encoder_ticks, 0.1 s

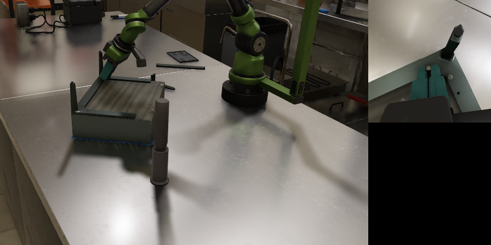R joints -2 29 -16 105 -35 31 54, 477 -168 102, 32 -40 -86, -78 -63 0, 6. Camera 977 1098 604, -49 -75 -44, -85 52 5
2031,2373,1865,3238,1654,2399,2661,6

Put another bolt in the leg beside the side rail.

2031,2373,1865,3238,1654,2399,2661,21
